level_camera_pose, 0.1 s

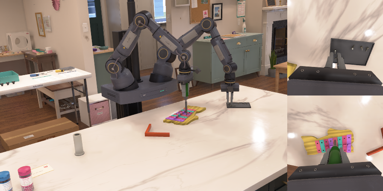R 212 518 1756, 0 100 0, -58 0 -82, 29. L 518 643 1935, 0 100 -1, 98 0 -18, 12. Base. Camera 1434, -2 28 96, 100 7 0
R553630689500600500442500418029 L630661734500600499598500482012 B500500500

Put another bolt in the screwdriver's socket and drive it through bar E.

R553631689500600501442501418000
